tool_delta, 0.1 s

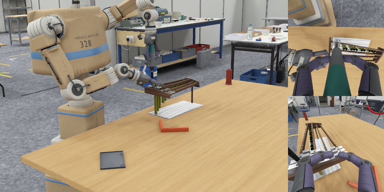R 81 460 1836, 85 42 33, 36 0 -93, 10, tips 0 -14 130, 0 12 130. L 31 353 1931, 1 100 -3, 60 2 80, 24, tips 0 22 130, 0 -18 130. Base. Camera 640, -1 27 96, 100 3 0

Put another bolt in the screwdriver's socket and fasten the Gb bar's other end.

R500500501500500500499i500500500 L501501508500500500485t500487494i500520488 B500500500
